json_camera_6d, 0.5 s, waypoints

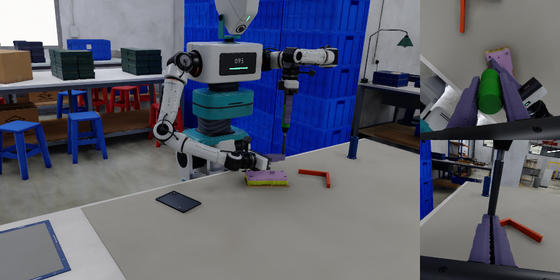R 303 73 1541, 83 -4 56, 55 27 -79, 3. L 315 -85 1496, -3 95 30, -2 30 -95, 32. Base. Camera 1401, 3 -95 -31
{"right": {"position": [0.303, 0.073, 1.541], "rotation": [0.119, -0.961, -0.249, 0.548, 0.272, -0.791], "gripper": 0.003}, "left": {"position": [0.315, -0.085, 1.496], "rotation": [0.999, 0.033, -0.014, -0.024, 0.298, -0.954], "gripper": 0.032}, "base": [0.000, 0.000, 0.000]}

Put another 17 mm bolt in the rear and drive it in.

{"right": {"position": [0.304, 0.071, 1.540], "rotation": [0.118, -0.961, -0.250, 0.548, 0.273, -0.791], "gripper": 0.018}, "left": {"position": [0.314, -0.086, 1.496], "rotation": [0.998, 0.007, 0.065, 0.060, 0.305, -0.950], "gripper": 0.000}, "base": [0.000, 0.000, 0.000]}
